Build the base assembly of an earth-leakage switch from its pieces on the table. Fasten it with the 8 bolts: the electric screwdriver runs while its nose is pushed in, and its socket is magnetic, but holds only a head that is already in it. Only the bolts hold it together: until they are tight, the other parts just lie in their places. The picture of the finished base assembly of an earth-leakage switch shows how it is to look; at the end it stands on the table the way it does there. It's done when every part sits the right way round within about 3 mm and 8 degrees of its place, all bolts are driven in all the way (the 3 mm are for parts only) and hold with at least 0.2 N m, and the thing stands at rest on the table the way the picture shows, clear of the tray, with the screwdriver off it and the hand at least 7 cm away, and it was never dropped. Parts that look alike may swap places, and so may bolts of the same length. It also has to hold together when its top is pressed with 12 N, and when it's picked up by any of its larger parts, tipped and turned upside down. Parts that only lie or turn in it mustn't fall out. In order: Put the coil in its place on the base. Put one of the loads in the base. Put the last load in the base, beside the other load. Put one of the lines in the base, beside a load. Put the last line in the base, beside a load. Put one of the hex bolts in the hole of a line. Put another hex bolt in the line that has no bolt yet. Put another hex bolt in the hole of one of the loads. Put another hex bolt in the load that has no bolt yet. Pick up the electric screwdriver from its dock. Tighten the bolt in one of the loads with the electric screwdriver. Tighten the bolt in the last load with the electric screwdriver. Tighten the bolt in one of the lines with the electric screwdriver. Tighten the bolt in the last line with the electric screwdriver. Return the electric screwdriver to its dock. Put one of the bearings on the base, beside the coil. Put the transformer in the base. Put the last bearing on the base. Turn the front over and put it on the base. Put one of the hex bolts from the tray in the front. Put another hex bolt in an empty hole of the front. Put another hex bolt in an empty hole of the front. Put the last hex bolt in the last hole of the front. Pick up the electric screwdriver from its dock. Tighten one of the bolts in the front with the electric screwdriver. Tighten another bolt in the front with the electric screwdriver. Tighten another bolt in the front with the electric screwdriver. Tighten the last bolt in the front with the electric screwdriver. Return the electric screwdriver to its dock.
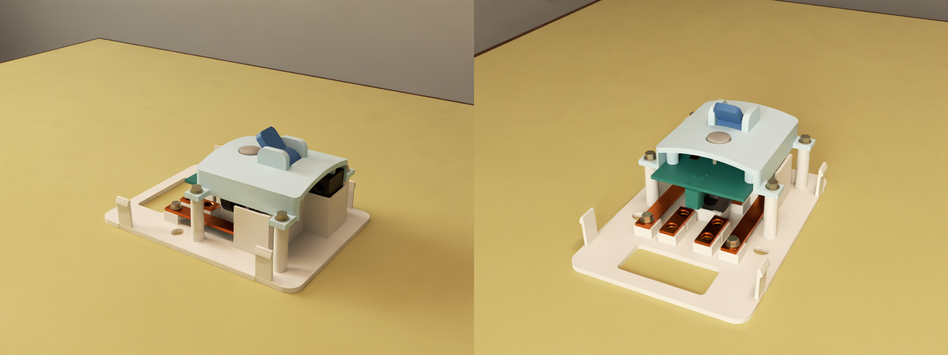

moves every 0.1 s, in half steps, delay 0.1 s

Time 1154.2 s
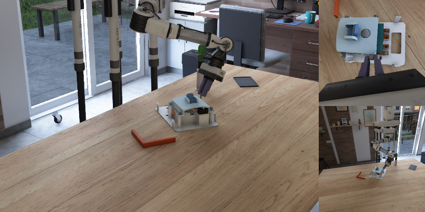C523 R543676705459587472443500582013e480601728

R500496500
hold
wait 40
R500502500
R500506500500502500500
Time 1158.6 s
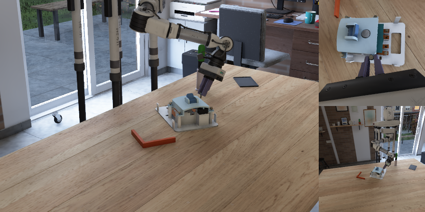C523 R543676705459587472443500582013e480601728

R500508500
R500508500
R500508500
R500506500
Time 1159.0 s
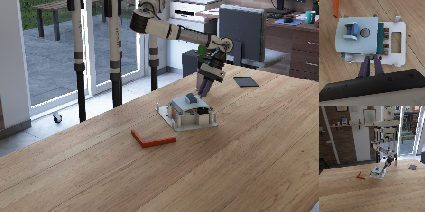C523 R543677705459587472444500583013e481602728

R500504500
R500504500
R500504500
R500504500
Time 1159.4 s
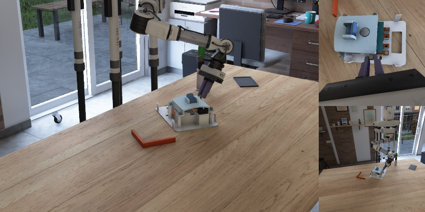C523 R543678705459587472444500583013e481603728

R500506500
R500506500
R500500500
R500498500
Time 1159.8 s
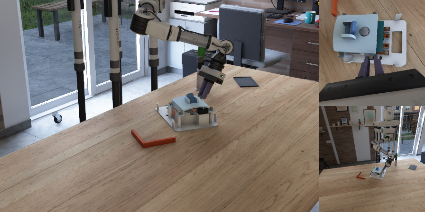C523 R543679705459587472444500583013e481603728

hold
hold
hold
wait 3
R498496499
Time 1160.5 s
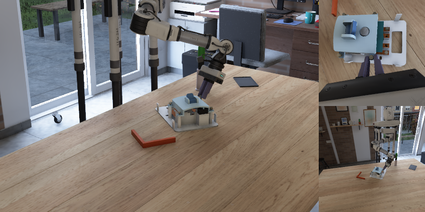C523 R543679705459587472444500583013e481603728

hold
R500496500
hold
R500502500
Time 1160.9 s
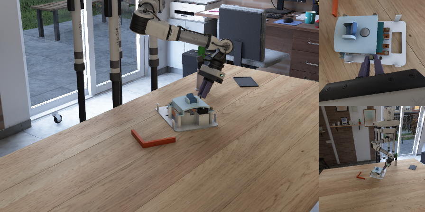C523 R543678705459587472444500583013e480603728

R500506500
R500506500
hold
hold
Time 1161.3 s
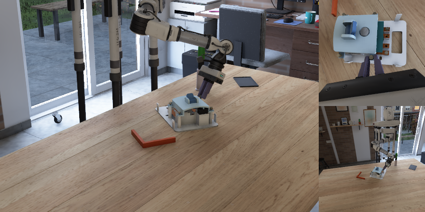C523 R543679705459587472444500583013e481604728

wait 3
R500502500
R500504500
R500506500
R500506500
R500506500
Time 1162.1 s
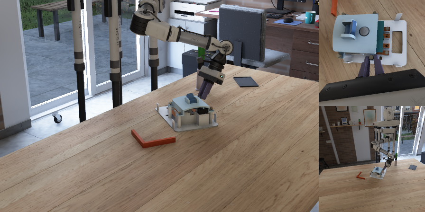C523 R543680705459587472444500583013e481604728

R500506500
hold
hold
hold
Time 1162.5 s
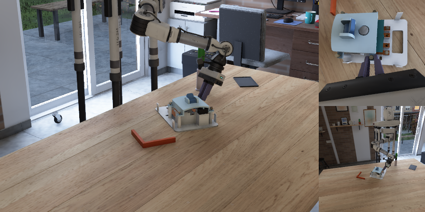C523 R543681705459587472444500583013e481605728

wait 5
R498500499
hold
hold
hold
hold
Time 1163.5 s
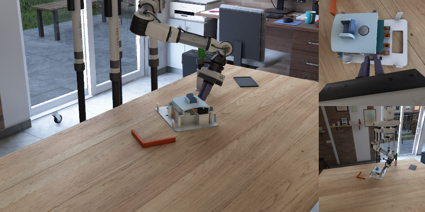C523 R543681705459587472444500583013e481605728

hold
R500500500500500500514
R500500500500500500508
hold
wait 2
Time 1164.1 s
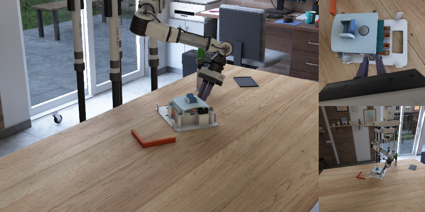C523 R543681705459587473444500583027e481605728

hold
R500498500
R500494500
R500488500
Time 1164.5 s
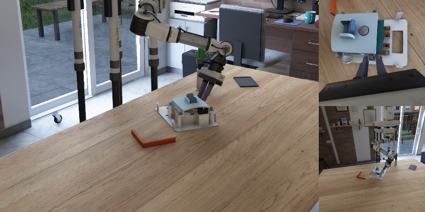C523 R543681705459587472444500583021e480604728

R500482500
R500480500
R500484500
R500488500
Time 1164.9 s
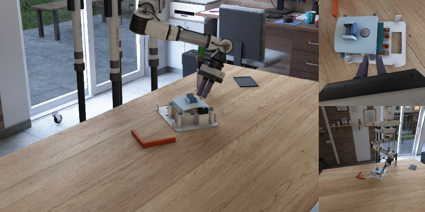C523 R543677705459587473444500583021e480603728

hold
hold
hold
hold
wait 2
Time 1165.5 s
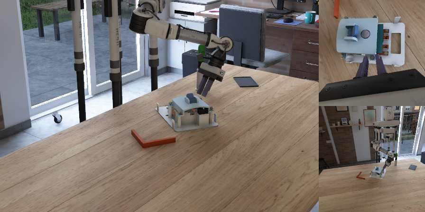C523 R543676705459587472444500583021e480602728

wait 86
R500498500
R500488500
R500474500e498480499
R500454500
R498436499e497444501
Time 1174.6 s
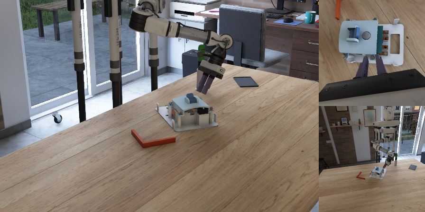C523 R543672705459587472444500583021e479601728

R497424501e499424502
R499422502e501418505
R500430500e503424506
R500446500
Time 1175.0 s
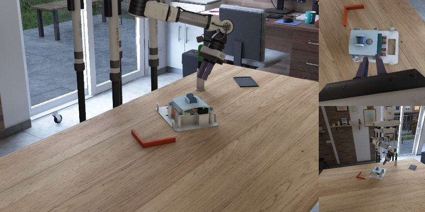C523 R543656705459587472444500583021e479586729

R501460498
R500476500
hold
hold
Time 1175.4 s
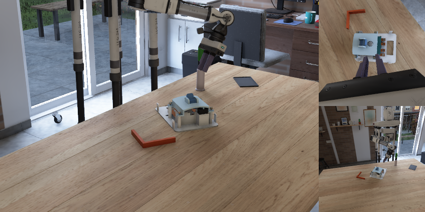C523 R543648705459587472444500583021e479579730

R500500500
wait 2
B500498500
B500494500
B500488500
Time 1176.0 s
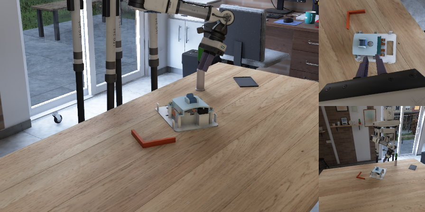C523 R543648705459587472444500583021e478579729

B500481500
B500474500
B500469500
B500465500
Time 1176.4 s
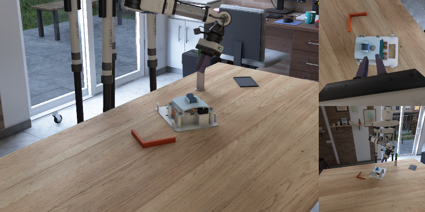C523 R538648699459587472444500583021e474579724

B500462500
B501460500
B501459500
B500460500
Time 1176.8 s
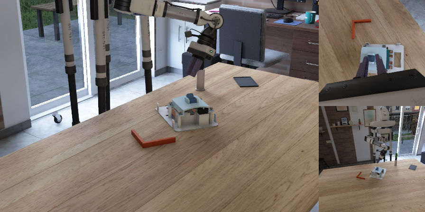C523 R527648684459587472444500583021e461579707

B500461500
B500464500
B500468500
B500472500
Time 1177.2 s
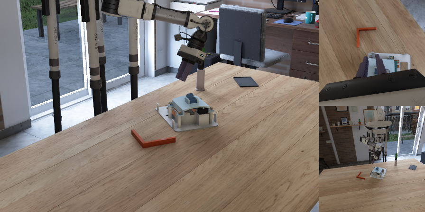C523 R518648673459587473444500583021e454579697

B500477500
B500484500
B500491500
hold
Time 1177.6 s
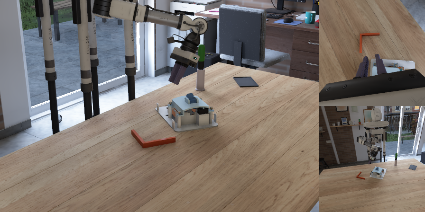C523 R511648665459587473444500583021e447579689

hold
hold
hold
hold
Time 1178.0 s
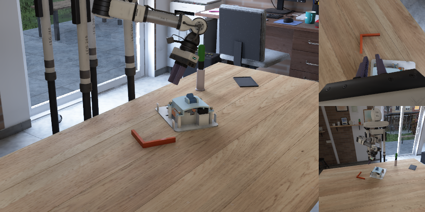C523 R511648664459587472444500583021e447579689

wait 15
R500500500500500500535
R502496508502498501500
R507492520504494500500e502480504
R513492537507488500500e508464507
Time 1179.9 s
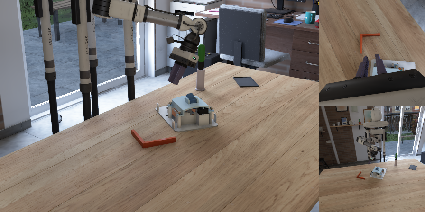C523 R512648665459587473443499582023e447578689

R518492557510484499500
R527490578515478497500e508488502
R532488592518474497500
R533486600520472498500
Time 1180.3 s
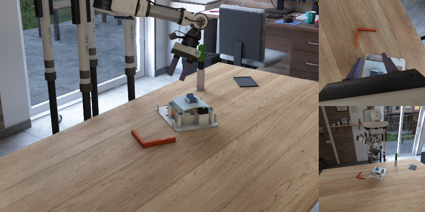C523 R516646679464590475432493573056e449574690

R532488601520470498500e523500497
R532488601518468497500
R533486604518468497500
R533488604518468497500
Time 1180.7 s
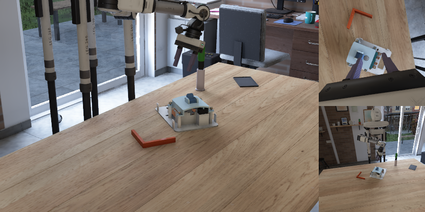C523 R523643701471594480417486554056e455574689

R534490602516468496500e545504498
R534488602515468495500
R534486602515468495500
R533486604515468495500
